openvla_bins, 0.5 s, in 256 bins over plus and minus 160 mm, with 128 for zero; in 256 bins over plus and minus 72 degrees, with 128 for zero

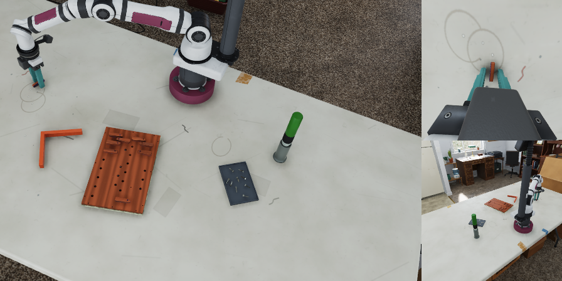R -622 -213 1589, -11 57 82, -73 -60 32, 27. Camera 1255, 11 -57 -82

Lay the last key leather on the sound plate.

128 128 128 128 128 128 0
